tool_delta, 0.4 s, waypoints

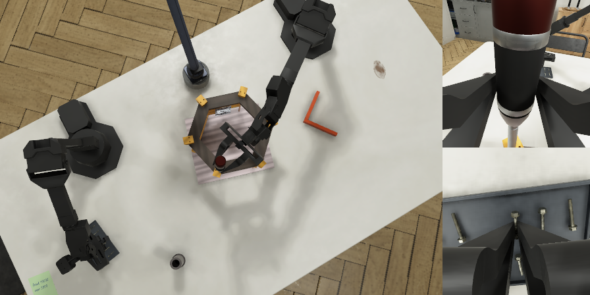R -418 1399 -88, 0 100 0, 58 0 -82, 2. L 1 1088 151, -69 25 -68, -70 0 71, 30. Camera 1414, 0 98 19, 100 0 0

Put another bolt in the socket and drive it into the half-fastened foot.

R500499494501500500498 L500500499500500500495
